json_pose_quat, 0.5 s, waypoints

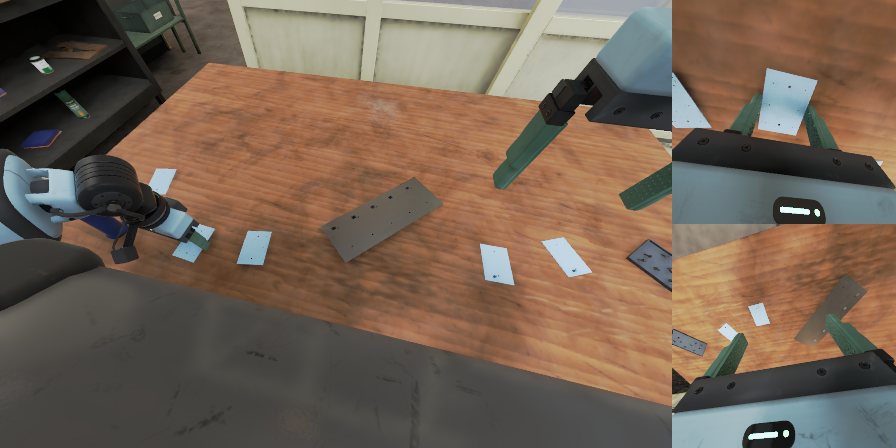R 395 -176 1075, 0 0 -100, 0 100 0, 110. L 361 399 773, 8 -1 -100, 9 100 0, 59. Base. Camera 199 15 1240, 51 12 -85, 22 -97 0
{"right": {"position": [0.395, -0.176, 1.075], "rotation": [0.000, 0.000, -1.000, 0.001], "gripper": 0.110}, "left": {"position": [0.361, 0.399, 0.773], "rotation": [0.040, 0.045, 0.998, -0.003], "gripper": 0.059}, "base": [0.000, 0.000, 0.000]}

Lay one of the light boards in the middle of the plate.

{"right": {"position": [0.398, -0.171, 1.040]}, "left": {"position": [0.369, 0.384, 0.822], "rotation": [0.036, -0.001, 0.999, -0.003], "gripper": 0.056}}
